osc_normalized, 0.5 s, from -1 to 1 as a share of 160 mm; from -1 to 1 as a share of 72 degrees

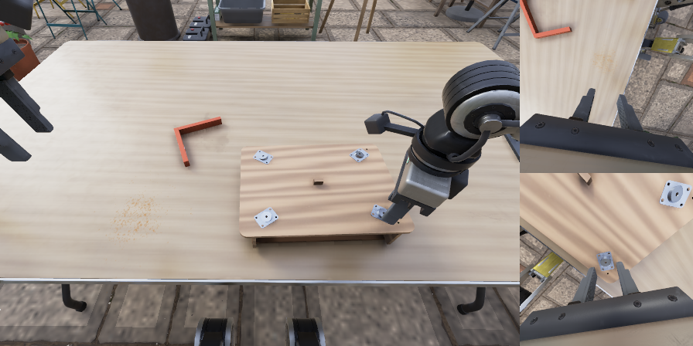R 315 -229 96, -2 -2 -100, 85 -53 -1, 36. L 329 289 245, 0 0 -100, -100 0 0, 41. Base. Head 0 52. Camera 115 0 446, 62 0 -79, 0 -100 0

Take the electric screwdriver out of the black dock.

[0.000, 0.001, 0.144, 0.000, 0.000, 0.000, 0.34, 0.000, 0.000, 0.000, 0.000, 0.000, 0.000, 0.26, 0.000, 0.000, 0.000, 0.000, 0.000]
